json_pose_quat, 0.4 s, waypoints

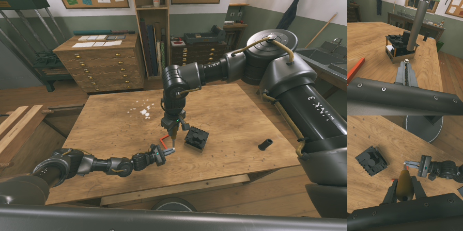R 455 15 323, 1 1 -100, -75 67 0, 34. L 449 21 112, 46 -85 -26, -88 -47 0, 4. Base. Camera 129 3 806, 66 2 -75, 3 -100 0
{"right": {"position": [0.455, 0.015, 0.323], "rotation": [0.007, -0.408, 0.913, 0.002], "gripper": 0.034}, "left": {"position": [0.449, 0.021, 0.112], "rotation": [0.310, 0.681, -0.408, 0.523], "gripper": 0.004}, "base": [0.000, 0.000, 0.000]}

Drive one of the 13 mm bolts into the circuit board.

{"right": {"position": [0.453, 0.013, 0.301], "rotation": [0.007, -0.408, 0.913, 0.000], "gripper": 0.000}, "left": {"gripper": 0.000}}
